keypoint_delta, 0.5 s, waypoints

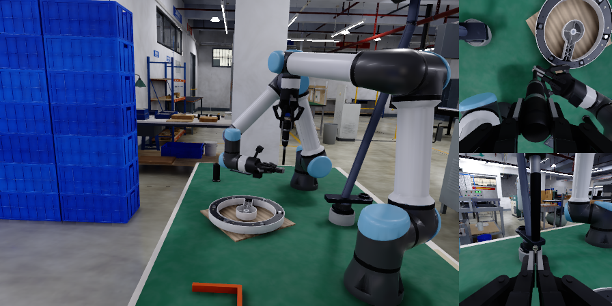R 230 367 1267, 86 0 -51, -51 0 -86, 2. L 248 161 1257, -2 100 1, -100 -2 1, 29. Camera 542, 1 23 97, 100 -3 0

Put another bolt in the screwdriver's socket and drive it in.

R500500500498500496502500504 L501505500528501500470500501
